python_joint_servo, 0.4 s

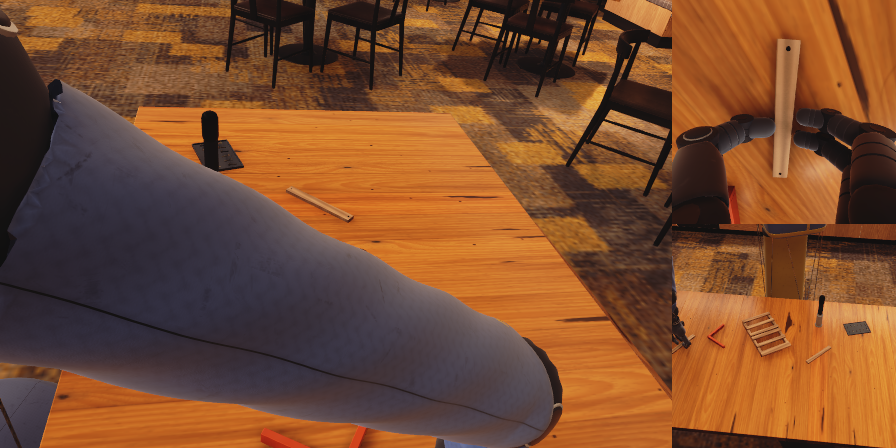R joints 77 77 -117 80 -51 3 -123, 558 -817 6, 0 0 -100, -80 -60 0, 22, tips 0 -22 156, 15 23 159, -15 23 159. Torso joints 840. Base. Camera 275 -962 708, 46 67 -58, 86 -50 10
arm.servo_j([1.349, 1.348, -2.036, 1.390, -0.888, 0.056, -2.140])
arm.gripper.move(0.022)
arm.move_thumb(0.000, -0.022, 0.156)
arm.move_index(0.015, 0.023, 0.159)
arm.move_middle(-0.015, 0.023, 0.159)
torso.move(0.840)
base.move(0.000, 0.000, 0.000)

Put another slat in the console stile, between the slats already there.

arm.servo_j([1.349, 1.348, -2.035, 1.391, -0.887, 0.056, -2.140])
arm.gripper.move(0.028)
arm.move_thumb(0.000, -0.026, 0.158)
arm.move_index(0.015, 0.025, 0.160)
arm.move_middle(-0.015, 0.025, 0.160)
base.move(0.000, 0.000, 0.001)
